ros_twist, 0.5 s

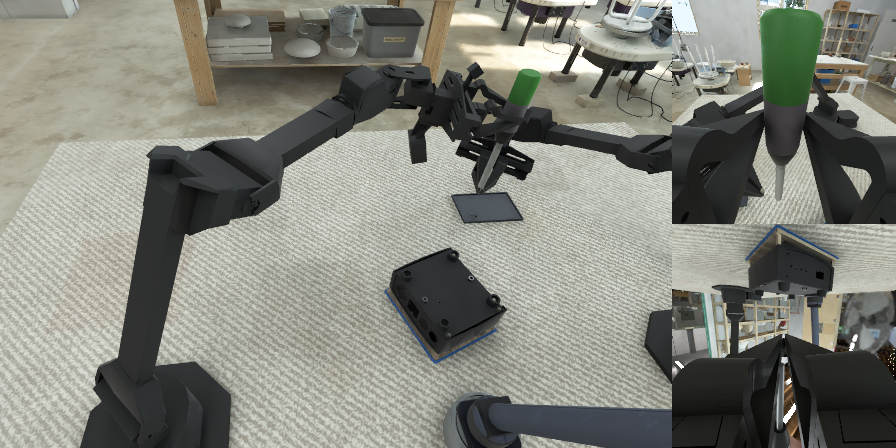R 391 -123 147, -80 57 -18, -56 -82 -8, 2. L 358 -94 329, -17 -97 -18, -99 17 0, 32. Camera -121 261 625, 67 -13 -73, -14 -99 5

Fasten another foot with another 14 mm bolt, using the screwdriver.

right_twist: {linear: {x: -0.041, y: 0.031, z: 0.031}, angular: {x: 0.02, y: 0.31, z: -0.17}}
right_gripper: {position: 0.000}
left_twist: {linear: {x: 0.000, y: 0.000, z: 0.000}, angular: {x: 0.00, y: 0.00, z: 0.00}}
left_gripper: {position: 0.027}
